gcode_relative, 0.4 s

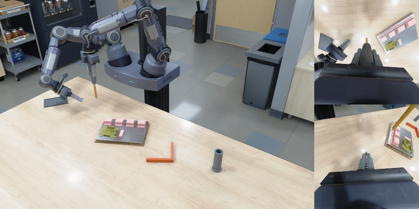R 478 -90 84, -48 66 -58, 57 74 36, 2. L 458 33 288, 1 0 -100, 17 99 0, 31. Base. Camera 1390 1178 1007, -67 -51 -54, -59 80 -2

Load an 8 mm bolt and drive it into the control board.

T1 G91 G1 X-17.7 Y60.4 Z14.2 A-0.9 B24.5 C-10.4 S0.2
T2 G91 G1 X-7.1 Y-35.5 Z12.6 A0.2 B-0.1 C-0.4 S0.0
